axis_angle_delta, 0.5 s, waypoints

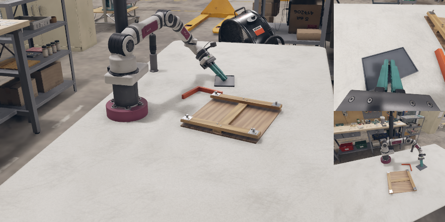R 315 462 777, 74 -19 -64, -26 -97 0, 6. Camera 624 -1317 1419, -30 86 -41, 95 31 -4

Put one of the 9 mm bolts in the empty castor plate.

position: 0.2 -0.2 1.7; rotation: 0.04 0.43 -0.90 0.8; gripper: 0.0
